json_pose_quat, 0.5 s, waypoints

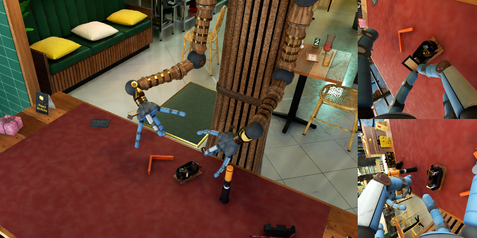R 549 -201 246, 23 79 -57, -77 -21 -60, 42, tips 0 -31 179, 146 0 158, 0 31 179, -146 0 158. L 479 34 171, 18 -69 -70, -88 21 -43, 5, tips 0 13 177, 115 0 177, 0 -12 176, -116 0 177. Base. Camera 1633 505 1267, -71 -40 -58, -51 86 4
{"right": {"position": [0.549, -0.201, 0.246], "rotation": [0.453, -0.769, 0.437, 0.108], "gripper": 0.042, "thumb": [0.000, -0.031, 0.179], "index": [0.146, 0.000, 0.158], "middle": [0.000, 0.031, 0.179], "ring": [-0.146, 0.000, 0.158]}, "left": {"position": [0.479, 0.034, 0.171], "rotation": [0.126, 0.514, -0.767, 0.363], "gripper": 0.005, "thumb": [0.000, 0.013, 0.177], "index": [0.115, 0.000, 0.177], "middle": [0.000, -0.012, 0.176], "ring": [-0.116, 0.000, 0.177]}, "base": [0.000, 0.000, 0.000]}

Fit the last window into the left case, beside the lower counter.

{"right": {"position": [0.565, -0.166, 0.224], "rotation": [0.460, -0.686, 0.534, 0.179], "middle": [0.000, 0.031, 0.178]}, "left": {"position": [0.562, -0.041, 0.173], "rotation": [0.168, 0.540, -0.704, 0.429], "gripper": 0.000, "thumb": [0.000, 0.008, 0.174], "middle": [0.000, -0.005, 0.172]}, "base": [0.000, 0.001, 0.000]}
